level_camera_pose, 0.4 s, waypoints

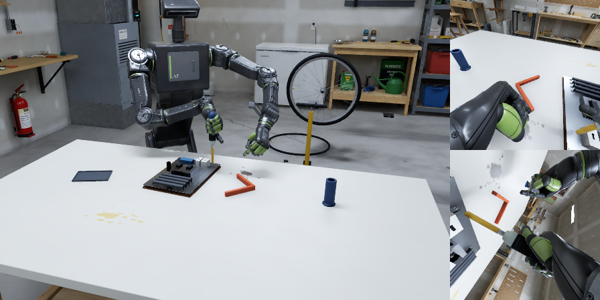R -78 529 1548, -46 25 -85, 89 5 -46, 0, tips 65 96 78, 21 31 70, 5 29 60, -11 28 55, -27 37 70. L 91 618 1557, -63 77 -8, -25 -10 96, 0, tips 21 -44 80, 17 -47 124, 6 -44 74, -10 -40 66, -22 -38 60. Base. Camera 1476, 0 36 93, 100 0 0
R481632637454525415589505454000t500500500i500500500m500500500r500500500l500500500 L523655639437577492475490596000t500500500i500500500m500500500r500500500l500500500 B500500500

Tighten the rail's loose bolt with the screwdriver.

R480630637454526415589504454000t499499502i500500496m500502499r500500498l500500497 Lm500500501
